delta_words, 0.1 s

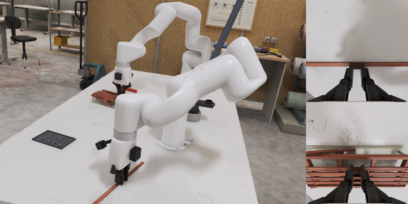R -131 516 1522, 0 100 -1, 90 0 -43, 17. L -48 561 788, -1 100 0, 48 0 88, 17. Camera 593, 4 35 94, 99 -10 0

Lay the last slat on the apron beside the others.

R down 1 open 14 L close 8
